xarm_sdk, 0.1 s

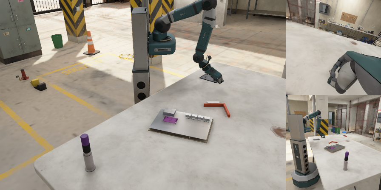R 450 -147 53, 35 25 -90, 57 -82 0, 0, tips 18 38 106, 19 51 108, 6 44 68. Base. Camera -1 -1708 815, -5 88 -48, 100 3 -4
arm.set_servo_cartesian([450.2, -147.2, 52.6, -179.8, -25.4, 35.0])
arm.set_gripper_position(0)
arm.move_thumb(17.5, 38.4, 106.0)
arm.move_index(19.2, 51.2, 107.9)
arm.move_middle(6.3, 43.8, 68.3)
base.move(0.0, 0.0, 0.0)

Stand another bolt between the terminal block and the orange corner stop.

arm.set_servo_cartesian([443.6, -199.0, 52.7, -179.9, -26.8, 27.0])
arm.move_thumb(17.7, 39.9, 105.2)
arm.move_index(19.3, 49.6, 106.5)
arm.move_middle(6.3, 43.8, 68.1)
base.move(-0.3, 0.0, 0.0)
